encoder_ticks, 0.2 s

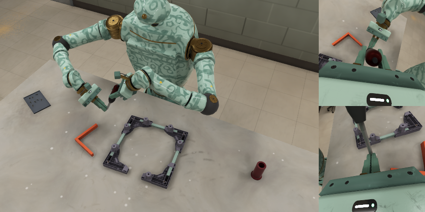R joints 85 55 -78 111 -82 58 -64, 501 -99 97, 0 79 -61, 100 -1 0, 2. L joints 95 31 -61 112 113 -77 27, 502 -27 240, 11 -75 -65, -97 -24 11, 32. Torso joints 183. Base. Camera 1201 548 1134, -60 -30 -74, -44 90 0
3018,2677,1165,3314,1121,2703,1315,2,3124,2400,1350,3326,3336,1168,2356,32,183,0,0,2048

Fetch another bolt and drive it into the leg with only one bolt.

3018,2677,1166,3314,1121,2703,1316,0,3124,2400,1350,3327,3335,1168,2357,22,183,0,0,2048
